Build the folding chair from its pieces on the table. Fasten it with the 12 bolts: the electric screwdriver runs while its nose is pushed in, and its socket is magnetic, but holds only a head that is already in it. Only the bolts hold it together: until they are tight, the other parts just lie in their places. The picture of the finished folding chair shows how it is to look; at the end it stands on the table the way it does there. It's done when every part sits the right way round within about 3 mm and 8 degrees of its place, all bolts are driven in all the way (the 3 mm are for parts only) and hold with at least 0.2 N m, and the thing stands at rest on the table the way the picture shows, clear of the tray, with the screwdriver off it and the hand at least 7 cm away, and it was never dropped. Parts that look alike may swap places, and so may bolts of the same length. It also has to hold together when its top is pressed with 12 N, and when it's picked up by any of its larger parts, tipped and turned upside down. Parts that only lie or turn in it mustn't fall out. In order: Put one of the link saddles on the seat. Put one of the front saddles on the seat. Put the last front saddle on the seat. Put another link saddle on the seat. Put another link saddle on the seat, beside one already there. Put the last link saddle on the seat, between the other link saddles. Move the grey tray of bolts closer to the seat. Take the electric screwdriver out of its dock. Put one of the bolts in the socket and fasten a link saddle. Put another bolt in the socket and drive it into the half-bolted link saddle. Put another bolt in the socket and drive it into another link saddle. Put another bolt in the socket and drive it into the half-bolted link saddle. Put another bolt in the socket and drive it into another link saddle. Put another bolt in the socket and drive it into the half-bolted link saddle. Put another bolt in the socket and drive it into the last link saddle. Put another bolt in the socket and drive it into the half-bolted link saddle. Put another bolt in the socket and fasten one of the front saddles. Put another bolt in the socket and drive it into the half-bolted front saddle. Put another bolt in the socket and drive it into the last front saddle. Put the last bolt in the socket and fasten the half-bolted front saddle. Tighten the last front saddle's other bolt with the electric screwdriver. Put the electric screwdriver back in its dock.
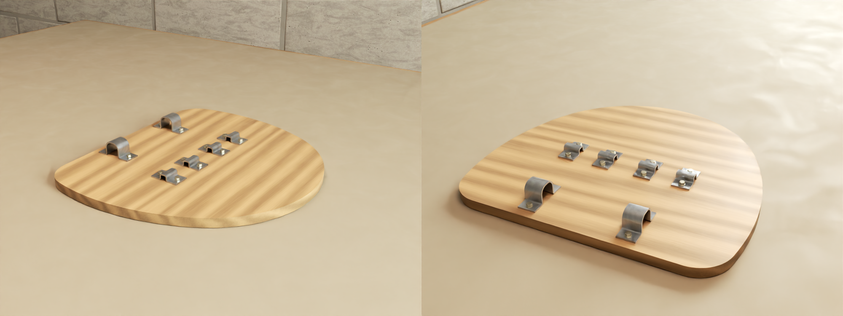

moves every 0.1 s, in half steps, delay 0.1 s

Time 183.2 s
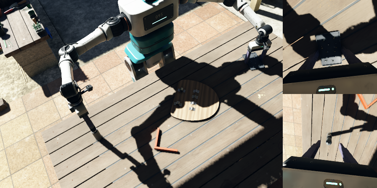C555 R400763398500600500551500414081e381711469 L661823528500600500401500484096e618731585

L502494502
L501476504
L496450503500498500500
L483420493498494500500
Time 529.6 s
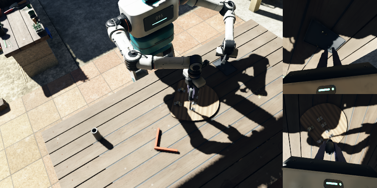C555 R542781439500600500551500414031e468711449 L611818533512590543404499528018e614746579

R506500501 L502510500508500497500e498496476
R505500505 L500514500
L500510500
R497500505 L500506500500500500497
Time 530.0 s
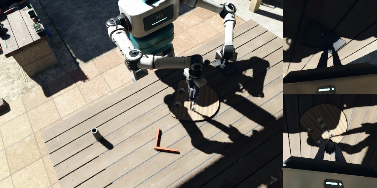C555 R543781439500600500551500414031e469711449 L611821532514587548404500528018e613746573

R494500501 L500504500500500500507
L500504500500500500504
R498500498
L500504500500500500490
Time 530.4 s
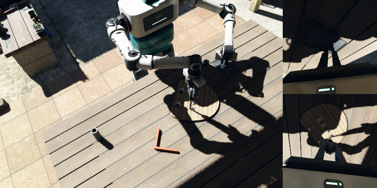C555 R542781439500600500551500414031e468711449 L611821532514587548404500527015e613746572

R500498498 L500504500500500500488
R502500498
R504500499
R504500501
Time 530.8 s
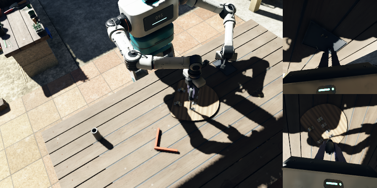C555 R542781439500600500551500414031e468711449 L611821532514586548404500527011e613746572

hold
R500500500
hold
hold
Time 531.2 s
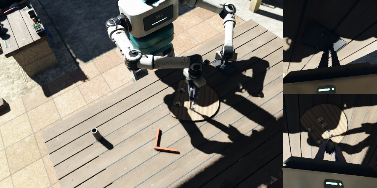C555 R543781439499600500551500414031e469711449 L611821532514586548404500527011e613746572

R500502500
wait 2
L500502500e504494501
L499494496e508484497
L499484492e509476492
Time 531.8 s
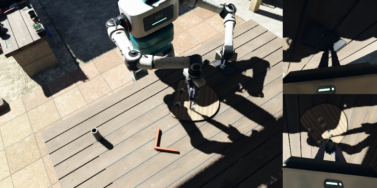C555 R543781439500600500551500414031e469711449 L611821532514586548404500527011e613746572

L499488492
L497502494e503490491
L497512496
L501512496e501494494
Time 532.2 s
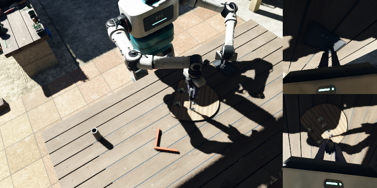C555 R543781439500600500551500414031e468711449 L610820531514586548404500528011e614742570

L500508498
L500502500498500500514
L500502500498500500507
hold
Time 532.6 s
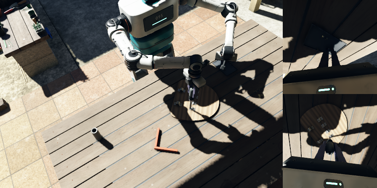C555 R543781439500600500551500414031e468711449 L610821531514587548404500527011e614742569

L500502500
hold
hold
hold
L498492502498490500500
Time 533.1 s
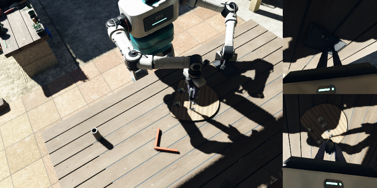C555 R543781439500600500551500414031e468711449 L610821530514587547404500527018e614741569

L494482503492474501497
L490482500484450503500
L486492498478426500500
L486496498473414497500
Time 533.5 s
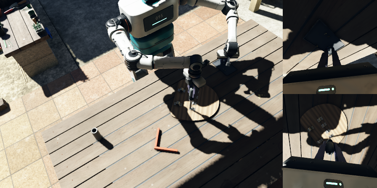C555 R543781439500600500551500414031e468711449 L609818531500591542400500500015e615740574

L487496496472412493496
L491496494476410488500
L495498493477410484500
L497498496480414481500
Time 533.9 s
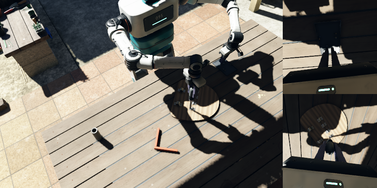C555 R543781439500600500551500414031e469711449 L606817529487598517422501437011e617737589

L500496498484420480500
L502496498489436484500
L502496498494454489503
L500498500499474494500
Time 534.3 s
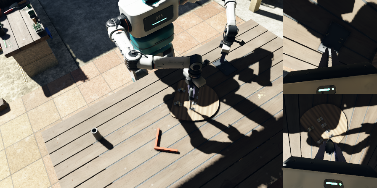C555 R543781439500600500551500414031e469711449 L606816529495600501465499406011e616733601

hold
hold
L500502500500500500503
L500502500500500500495
